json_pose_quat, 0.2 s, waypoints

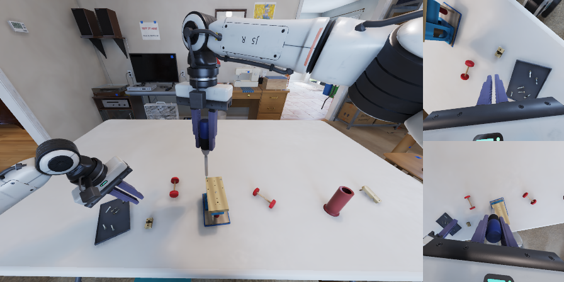R 504 18 263, 0 0 -100, -35 -94 0, 30. L 461 256 68, 27 -25 -93, -69 63 -37, 9. Base. Camera 160 0 496, 84 0 -54, 0 -100 0
{"right": {"position": [0.504, 0.018, 0.263], "rotation": [0.002, 0.984, -0.178, -0.001], "gripper": 0.030}, "left": {"position": [0.461, 0.256, 0.068], "rotation": [0.076, -0.397, 0.899, -0.171], "gripper": 0.009}, "base": [0.000, 0.000, 0.000]}

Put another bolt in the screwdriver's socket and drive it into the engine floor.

{"right": {"position": [0.503, 0.018, 0.261], "rotation": [0.001, 0.984, -0.178, 0.000], "gripper": 0.000}, "left": {"position": [0.478, 0.295, 0.058], "rotation": [0.129, -0.334, 0.932, -0.061]}}
